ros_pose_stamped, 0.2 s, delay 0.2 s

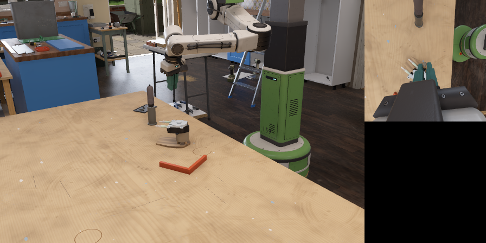R 682 145 235, -8 -31 -95, -98 -17 13, 11. Base. Camera 1366 1480 645, -45 -82 -36, -87 49 -4
pose: {position: {x: 0.6825, y: 0.1455, z: 0.2347}, orientation: {x: 0.763, y: -0.626, z: 0.069, w: 0.144}}
gripper: {position: 0.0107}
base: {forward: 0.0000, left: 0.0000, turn_left: 0.000}

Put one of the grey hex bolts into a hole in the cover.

pose: {position: {x: 0.6983, y: 0.2259, z: 0.1920}, orientation: {x: 0.727, y: -0.642, z: 0.162, w: 0.185}}
gripper: {position: 0.0000}
